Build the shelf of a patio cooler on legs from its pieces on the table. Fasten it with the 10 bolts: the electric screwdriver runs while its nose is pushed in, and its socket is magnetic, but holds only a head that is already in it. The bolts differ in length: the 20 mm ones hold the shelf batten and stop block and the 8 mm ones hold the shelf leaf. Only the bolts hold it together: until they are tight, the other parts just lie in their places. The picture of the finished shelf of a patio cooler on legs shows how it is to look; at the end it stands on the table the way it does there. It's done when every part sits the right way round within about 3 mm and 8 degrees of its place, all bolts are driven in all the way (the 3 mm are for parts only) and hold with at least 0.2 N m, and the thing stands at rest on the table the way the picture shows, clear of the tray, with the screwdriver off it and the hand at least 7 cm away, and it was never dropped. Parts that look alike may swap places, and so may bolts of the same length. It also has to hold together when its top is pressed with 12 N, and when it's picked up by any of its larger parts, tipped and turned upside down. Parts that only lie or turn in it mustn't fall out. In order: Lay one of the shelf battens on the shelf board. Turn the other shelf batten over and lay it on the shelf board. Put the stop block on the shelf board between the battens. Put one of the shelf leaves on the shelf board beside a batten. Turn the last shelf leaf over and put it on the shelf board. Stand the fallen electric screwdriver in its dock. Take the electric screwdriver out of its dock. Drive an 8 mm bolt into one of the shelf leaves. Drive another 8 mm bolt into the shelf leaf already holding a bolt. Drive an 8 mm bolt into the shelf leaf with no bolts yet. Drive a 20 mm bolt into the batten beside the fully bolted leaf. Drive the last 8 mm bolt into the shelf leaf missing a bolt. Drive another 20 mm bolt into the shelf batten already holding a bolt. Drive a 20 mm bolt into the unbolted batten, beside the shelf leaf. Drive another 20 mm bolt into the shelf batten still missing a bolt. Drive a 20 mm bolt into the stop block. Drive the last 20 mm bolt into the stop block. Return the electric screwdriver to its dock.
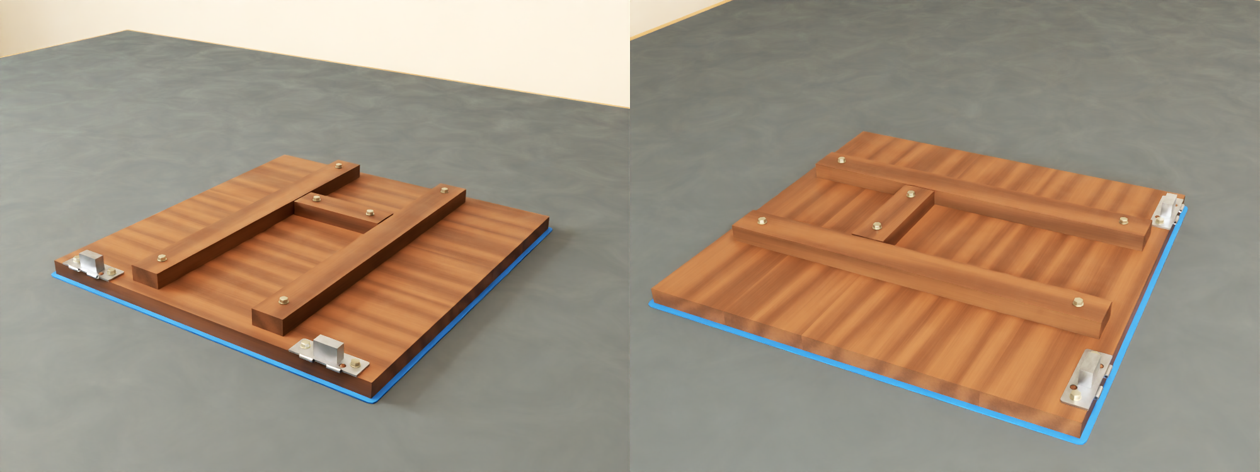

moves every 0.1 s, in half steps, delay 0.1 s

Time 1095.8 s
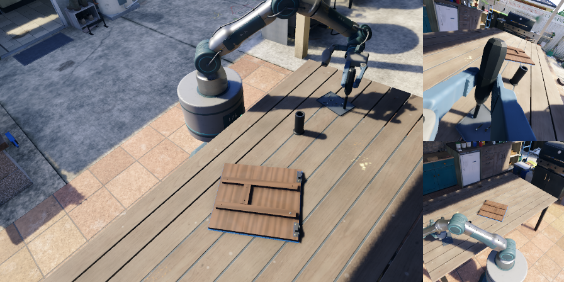C546 R609715511458536417410499544029e553643569

R505498503
R505498503
R504498505
R504496505
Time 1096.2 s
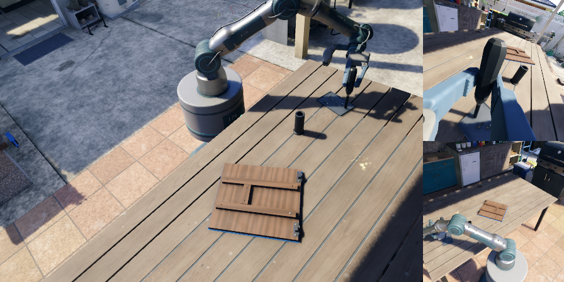C546 R610715512458536417410499545029e554644569

R504496505
R506496504
R504496505
R503498503
